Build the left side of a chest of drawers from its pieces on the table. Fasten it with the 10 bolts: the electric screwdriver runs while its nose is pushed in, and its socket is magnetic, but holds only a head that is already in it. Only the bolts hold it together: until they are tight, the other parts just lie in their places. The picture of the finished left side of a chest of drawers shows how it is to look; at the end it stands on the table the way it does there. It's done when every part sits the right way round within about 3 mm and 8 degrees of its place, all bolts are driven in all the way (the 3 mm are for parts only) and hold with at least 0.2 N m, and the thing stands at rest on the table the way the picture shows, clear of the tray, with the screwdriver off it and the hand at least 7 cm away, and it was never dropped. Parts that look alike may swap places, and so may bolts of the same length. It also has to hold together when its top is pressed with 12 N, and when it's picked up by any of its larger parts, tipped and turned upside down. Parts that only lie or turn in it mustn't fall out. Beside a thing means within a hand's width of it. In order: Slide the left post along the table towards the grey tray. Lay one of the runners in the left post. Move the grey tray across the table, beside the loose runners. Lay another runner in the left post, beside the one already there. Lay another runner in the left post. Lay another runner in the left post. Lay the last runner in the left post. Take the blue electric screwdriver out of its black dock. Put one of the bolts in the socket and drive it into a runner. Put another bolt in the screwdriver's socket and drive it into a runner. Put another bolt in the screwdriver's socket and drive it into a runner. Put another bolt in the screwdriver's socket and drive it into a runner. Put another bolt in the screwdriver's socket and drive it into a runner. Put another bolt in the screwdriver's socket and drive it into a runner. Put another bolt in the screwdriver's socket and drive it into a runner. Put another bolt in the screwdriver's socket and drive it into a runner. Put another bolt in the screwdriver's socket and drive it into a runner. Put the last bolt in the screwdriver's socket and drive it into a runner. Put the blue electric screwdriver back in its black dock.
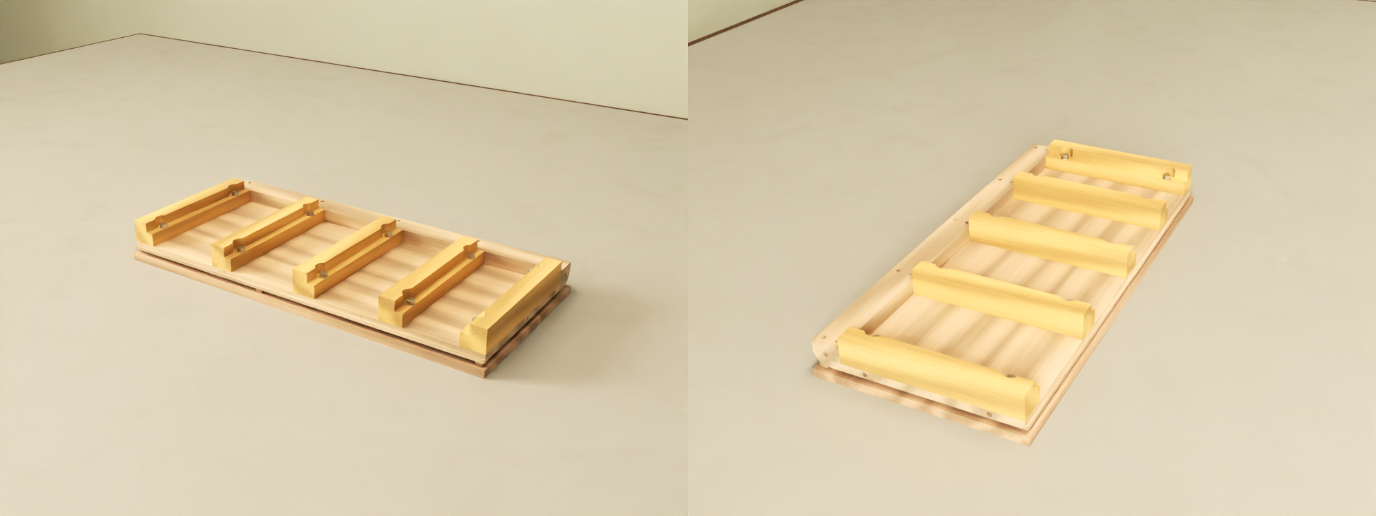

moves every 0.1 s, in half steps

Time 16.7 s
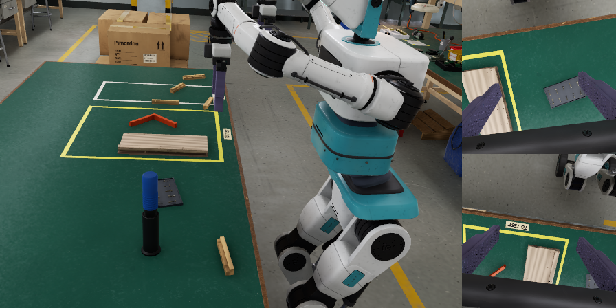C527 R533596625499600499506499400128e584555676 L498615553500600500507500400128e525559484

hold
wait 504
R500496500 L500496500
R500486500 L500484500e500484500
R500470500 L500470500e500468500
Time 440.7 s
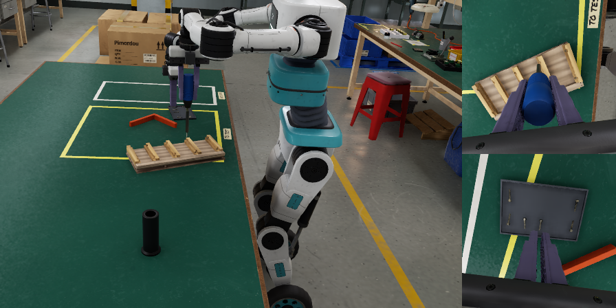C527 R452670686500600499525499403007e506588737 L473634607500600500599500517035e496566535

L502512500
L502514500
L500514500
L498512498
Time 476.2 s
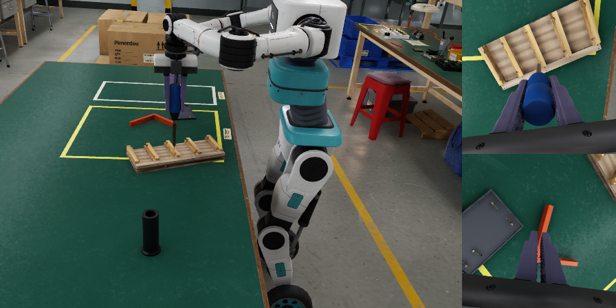C527 R452659669494591460453462420006e514592744 L465634579500600500599500517035e508566517

R498508530516470510500
R496508534518468510500
R496506532518468508500
R498508532516468508500
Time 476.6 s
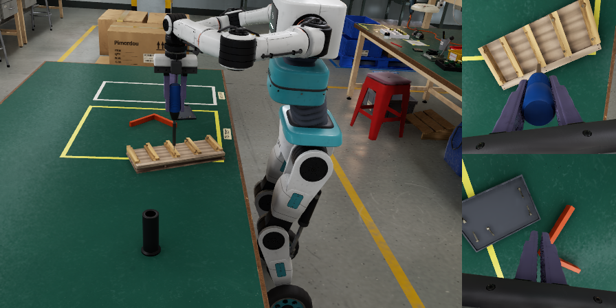C527 R451661676496596471477471407006e513590743 L465634579500600500599500517035e508566517

R498508532516468506500
R498506532518468506500
R498508532518468504500
R498508530516466502500
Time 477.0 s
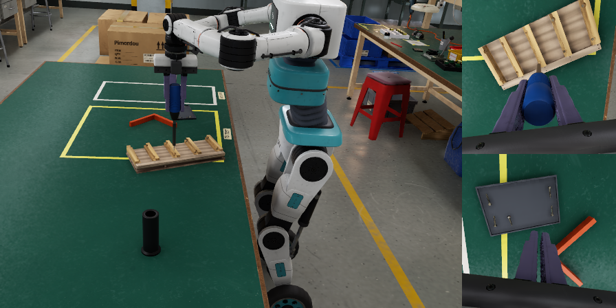C527 R451663683498598482503482402006e511588742 L465634579500600500599500517035e508566517

R496508532516466502500
R496508534516468502500
R496510532516466502500
R496516530514468502500
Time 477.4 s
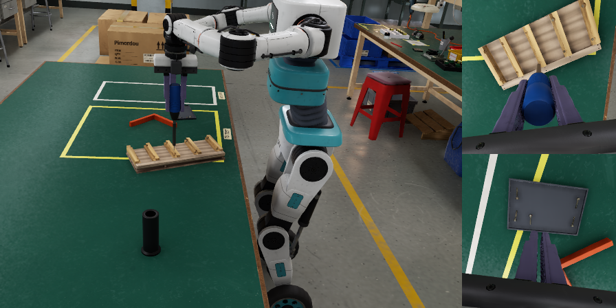C527 R450665690500600494529494404006e509587740 L465634579500600500599500517035e508566517

R498522524512474502500
R498526518510482502500
R498522508
R500516502
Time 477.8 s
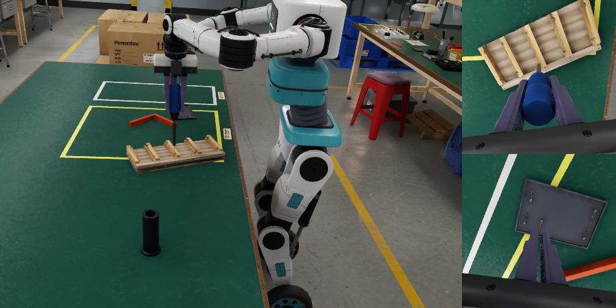C527 R450670693499600499539500408006e508588739 L465634579500600500599500517035e508566517

hold
hold
hold
hold
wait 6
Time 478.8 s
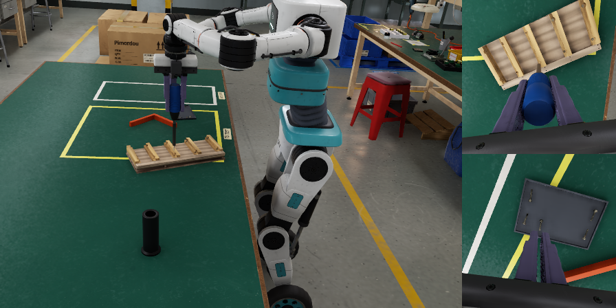C527 R450671693499600499538500408006e508589739 L465634579500600500599500517035e508566517

hold
hold
hold
hold
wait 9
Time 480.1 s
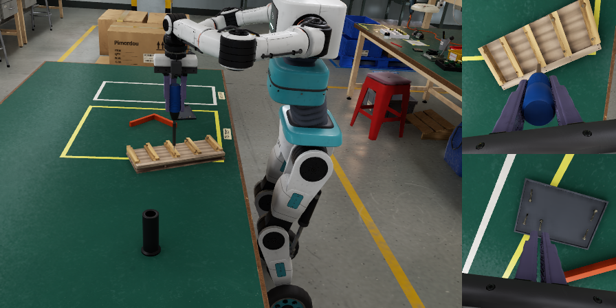C527 R450671693499600499539500408006e508589739 L465634579500600500599500517035e508566517

hold
hold
hold
hold
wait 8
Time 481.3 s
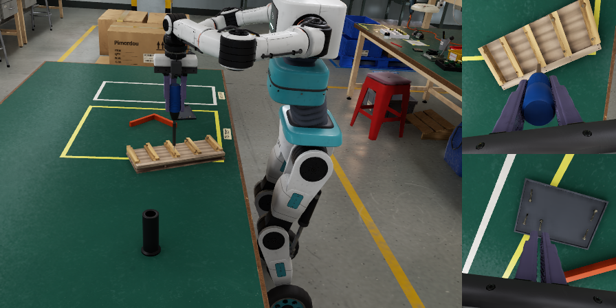C527 R450671693499600499539500408006e508589739 L465634579500600500599500517035e508566517

hold
hold
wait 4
L502498500
L502504500
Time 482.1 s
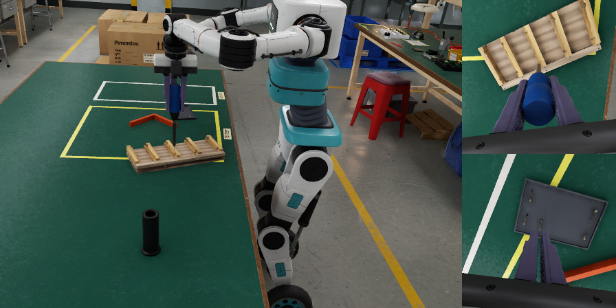C527 R450671693499600499539500408006e508589739 L465634579500600500599500517035e508566517

L502508500
L502512500
L502514502
L500514502
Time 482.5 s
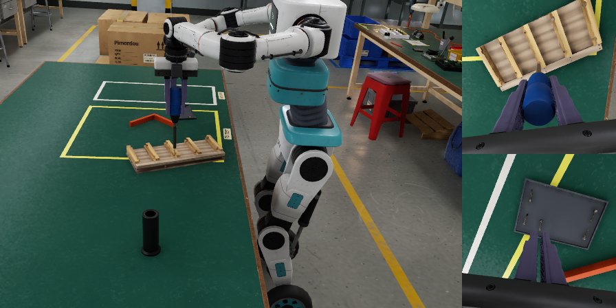C527 R450671693499600499539500408006e508589739 L465637579500600500599500517035e508567517

L500510500
L498506500
L500502500
L500502500
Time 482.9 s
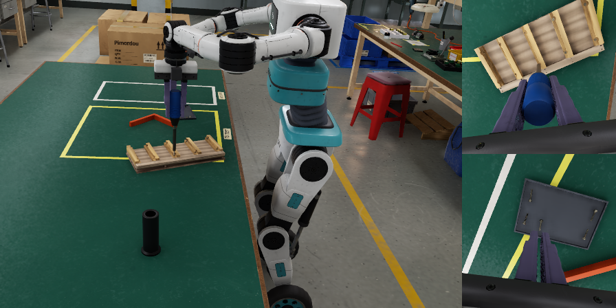C527 R450671693499600499539500408006e508589739 L465639579500600500599500517035e508568517

L500502500
L500504500
L502506500
L502506500
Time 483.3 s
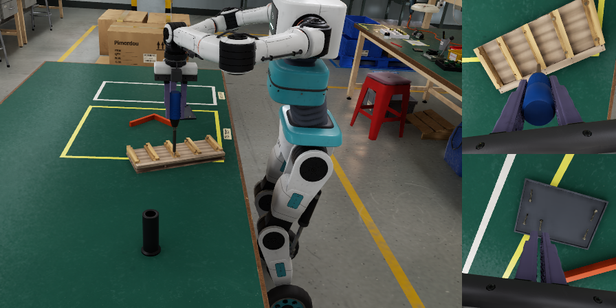C527 R450671693499600499539500408006e508589739 L465640579500600500599500517035e508569517

L500504500
hold
L500500502
hold
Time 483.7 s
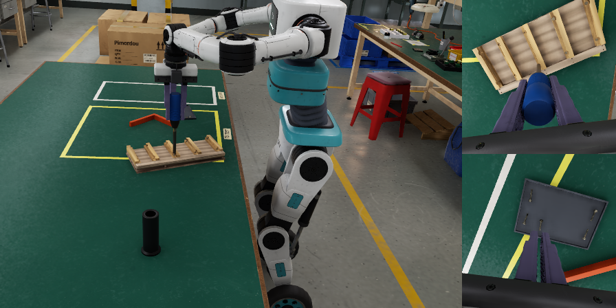C527 R450671693499600499539500408006e508589739 L465641579500600500599500517035e508569517

hold
hold
hold
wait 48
R502506500 L500502500
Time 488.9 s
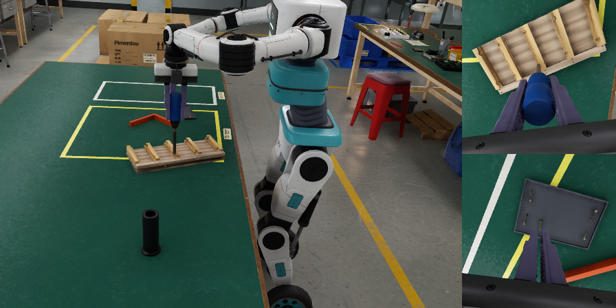C527 R450671693499600499539500408006e508589739 L465641579500600500599500517035e508569517

R504512502 L500506500
R508522502 L502508500e500496500
R508528504 L502508500
R506526502 L500512500
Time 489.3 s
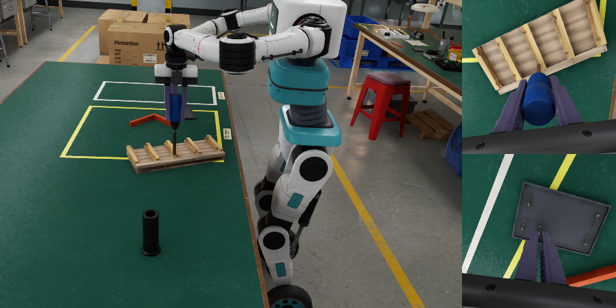C527 R451675693499600499538500408006e509590739 L465642579499600500599501517035e508569518

R502520500 L500512500
R500514498
R500510500 L502510500
R500508500
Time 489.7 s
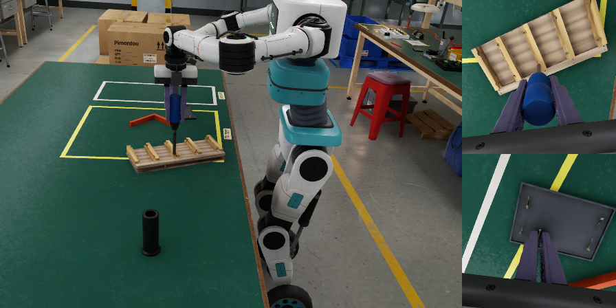C527 R452678693499600499538500408006e509592739 L465643579499600500599501517035e508569518

hold
hold
R498502498500500500494
hold
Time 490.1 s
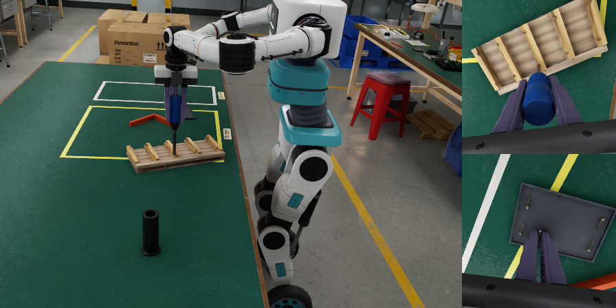C527 R452679693499600499538500408006e509592739 L465643579499600500599501517035e508569518

hold
hold
hold
hold
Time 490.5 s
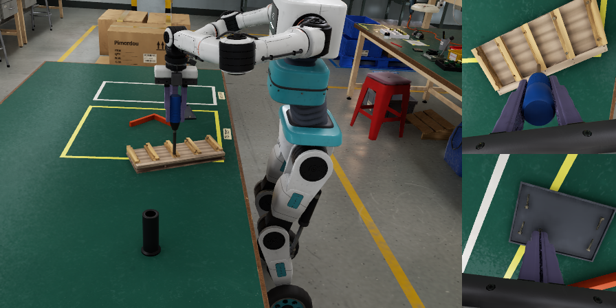C527 R452679693499600499538500408001e509592738 L465643579499600500599501517035e508569518

L500510500
hold
hold
L502510500
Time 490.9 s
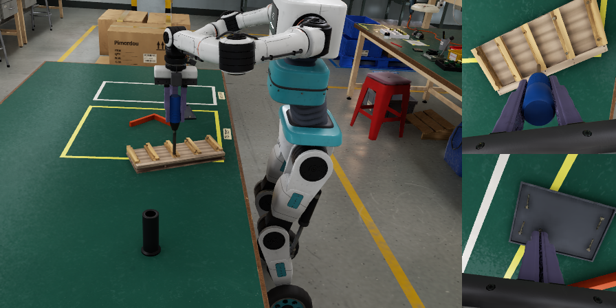C527 R452679693499600499538500408002e509592738 L465643579500600500599500517035e508569518

hold
hold
hold
hold
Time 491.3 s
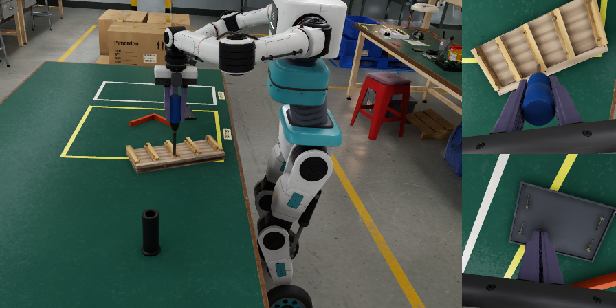C527 R452679693499600499538500408002e509592738 L465643579499600500599501517035e508569518

hold
hold
hold
hold
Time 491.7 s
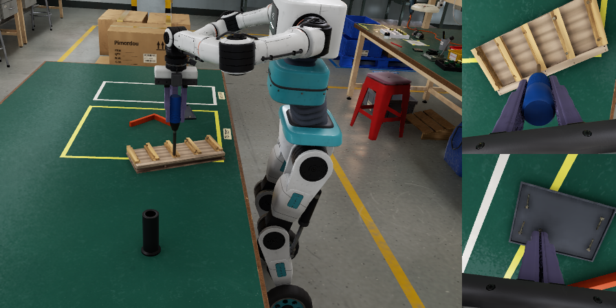C527 R452679693499600499538500408002e509592738 L465643579499600500599501517035e508569518

hold
hold
hold
L502510500
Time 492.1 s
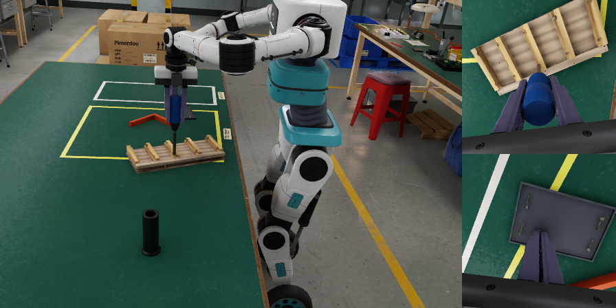C527 R452679693499600499538500408002e509592738 L465643579499600500599501517035e508569518

hold
hold
hold
hold
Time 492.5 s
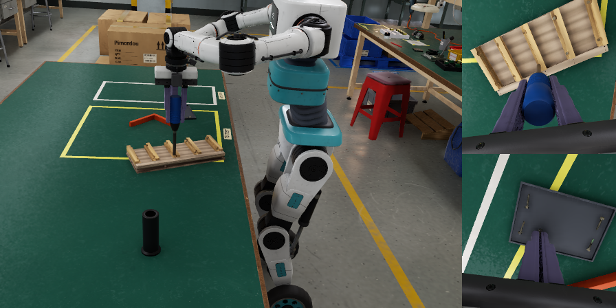C527 R452679693499600499538500408002e509592738 L465643579499600500599501517035e508569518

hold
L500510500
hold
hold
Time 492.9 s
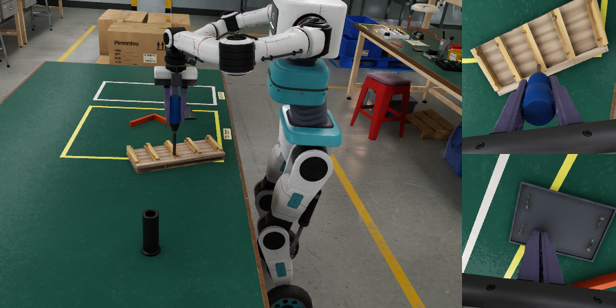C527 R452679693499600499538500408002e509592738 L465644579500600500599500517035e508569518

hold
hold
hold
hold
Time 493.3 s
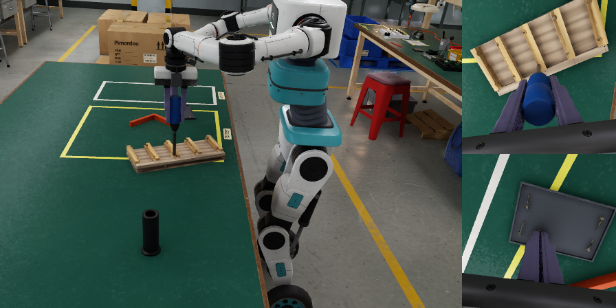C527 R452679693499600499538500408002e509592738 L465644579499600500599501517035e508569518

hold
hold
hold
hold
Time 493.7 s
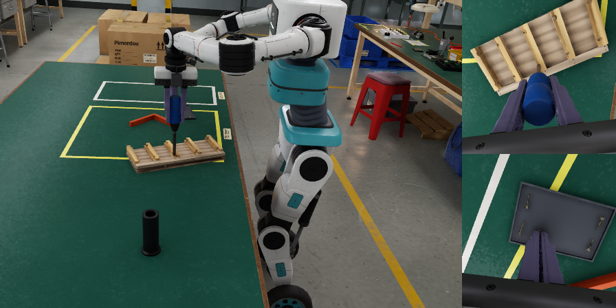C527 R452679693499600499538500408002e509592738 L465644579499600500599501517035e508569518

L502510500
hold
hold
hold
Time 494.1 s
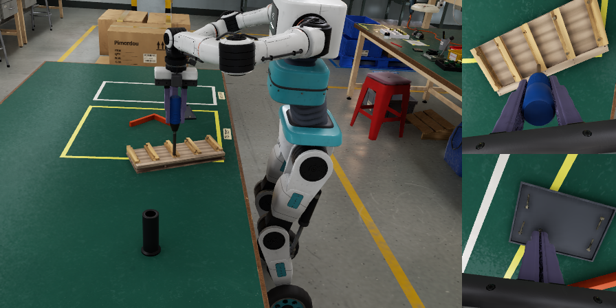C527 R452679693499600499538500408002e509592738 L465644579499600500599501517035e508569518

hold
hold
hold
hold
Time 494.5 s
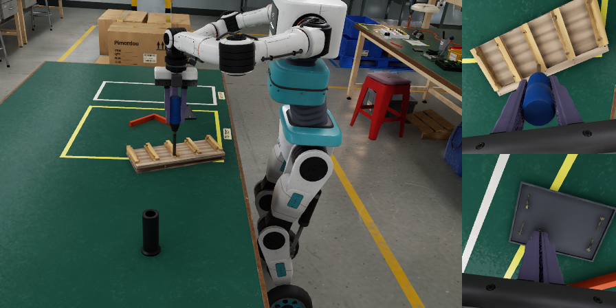C527 R452679693499600499538500408002e509592738 L465644579499600500599501517035e508569518

L500510500
hold
hold
hold
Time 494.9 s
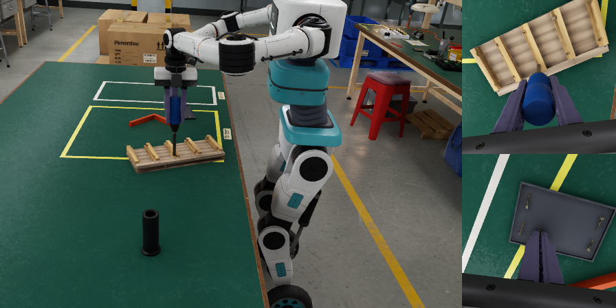C527 R452679693499600499538500408002e509592738 L465644579500600500599500517035e508570518

hold
hold
hold
hold
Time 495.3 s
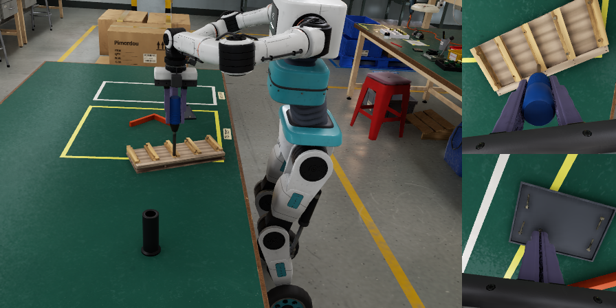C527 R452679693499600499538500408002e509592738 L465644579500600500598500518035e508570518

hold
hold
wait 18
R500498500
R500490500 L502502502
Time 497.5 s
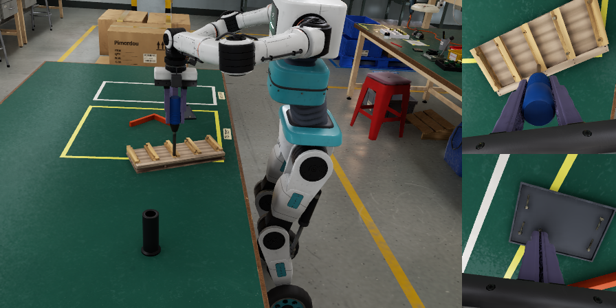C527 R452678693499600499539500408002e509592739 L465644579500600500599500517035e508570518

R498476498498502500500 L502498500502500500500
R500462492496508498500 L500500494506500498500
R502458484492514498500 L498502484514500496500
R502466474490524498500 L496506474522500494500
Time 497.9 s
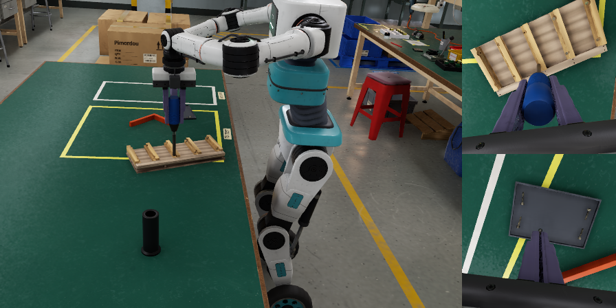C527 R452671691500600495531496405002e510589740 L464644577501600507598497517035e510570515

R502478468486530498500 L494508468528500494500
R500486466484532498500 L494510466532500492500
R502492466484534498500 L492512466532500492500
R502492466484534498500 L492514470530500494500
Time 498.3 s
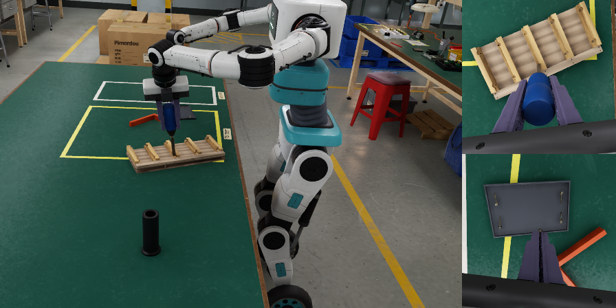C527 R452667683498599484506484401002e511590741 L462645569507594532598487515035e520573508

R502492466484532498500 L494512476524500496500
R500492468484532496500 L496504486514500498500
R500492466482532494500 L498496494506500500500
R502492466482532494500 L498484496
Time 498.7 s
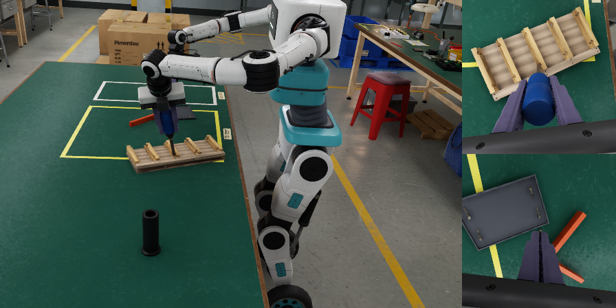C527 R452665676496596472480472406002e512591742 L462646567509591541598484514035e523575506

R504490466484532494500 L498476494
R504490466484532492500 L500478492
R502490466482532490500 L498476500500502500500
R502490466482530490500 L492464518502508504500
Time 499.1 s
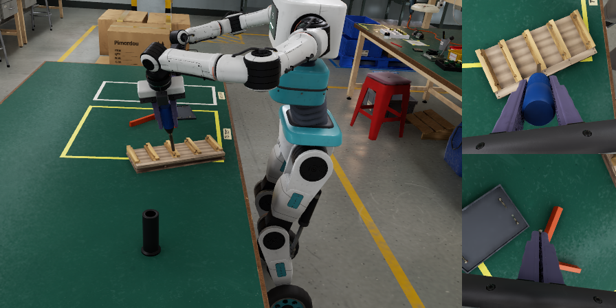C527 R453663669494592461456463418002e514593743 L461640566509591541598485512035e523574505

R502490466484530490500 L486452538504516508500
R502492468484530490500 L484450560504524510500
R502492468482530488500 L484450576504528512500
R502490468482530486500 L482450582504528514500e456484534
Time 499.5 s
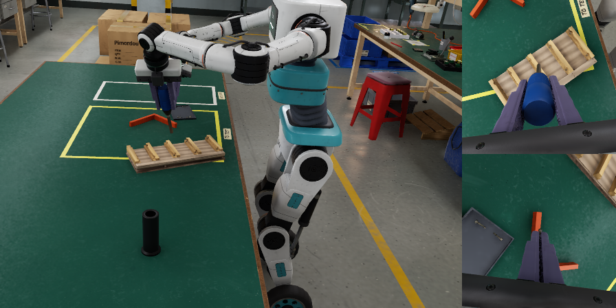C527 R453661662492587451435458436002e515595743 L458629580509590542600493494035e516572510

R502490466482528486500 L480448584506528516500
R502488466482528486500 L480444582506528516500
R500490468482528486500 L480442580506528516500
R502490468482526484500 L482446584506528514500
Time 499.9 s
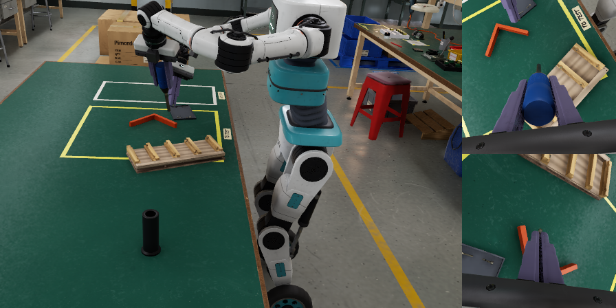C527 R453659655490581442419460458002e516598743 L453617599508589544596505472035e506568519

R504490466480526482500 L484456582506528514500
R504490468480526482500 L486476568504522512500
R504488468482526482500 L490494550504514508500
R504488468482524480500 L496504530502506504500
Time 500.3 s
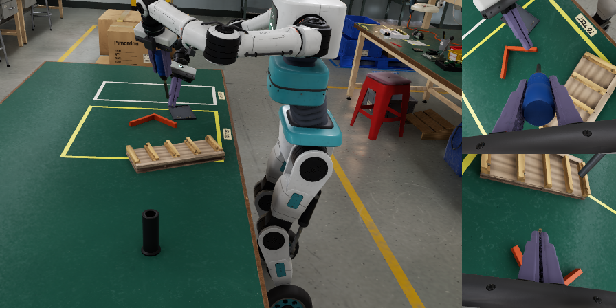C527 R454657648489573433407468480002e518601742 L451614613508589545590513458035e499567530

R504488466480524480500 L500508512
R504488468480524480500
R504488468482522478500
R502490468482522478500
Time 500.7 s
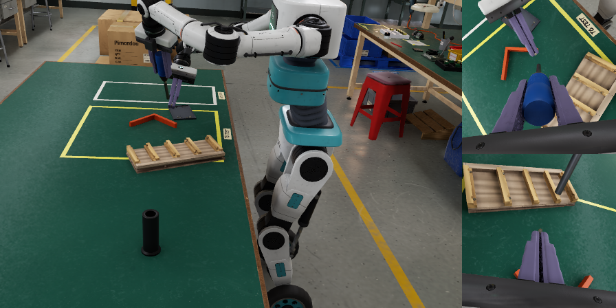C527 R455654641488565425402483501002e519604741 L451615613508589545590513458035e498567530

R502490466482522480500
R502490468482520480500
R500492474484516482500
R500494482488512488500
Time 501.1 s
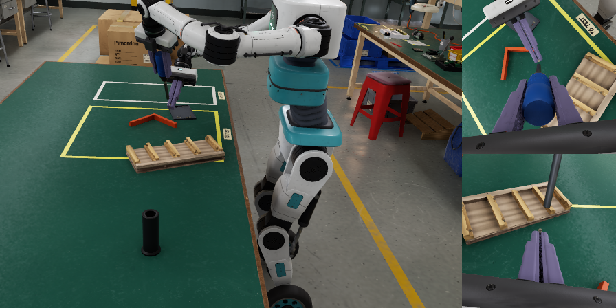C527 R455653634485557419401498516002e520607739 L451615613508589545590513458035e498567530

R502496490494506494500
R502498496498502498500
R500500498
hold
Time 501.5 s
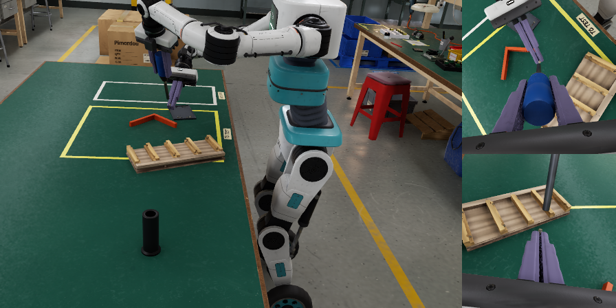C527 R455652633485556418402500518002e520608739 L451615613508589545590513458035e498567530

hold
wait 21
L502500502
L504506504
L504512506e500498500
